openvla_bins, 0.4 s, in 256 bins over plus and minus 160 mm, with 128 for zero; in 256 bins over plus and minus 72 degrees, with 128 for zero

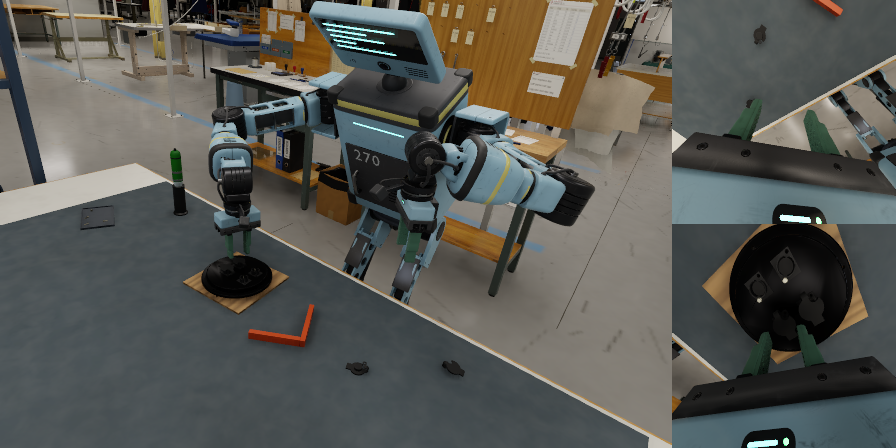R -267 74 1152, -9 88 47, -81 21 -55, 37. L 148 50 888, -9 88 47, -10 -48 87, 60. Base. Camera 1466, 10 -88 -47

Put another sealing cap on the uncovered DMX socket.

125 71 126 127 142 135 85 108 168 125 124 173 152 138 128 128 128
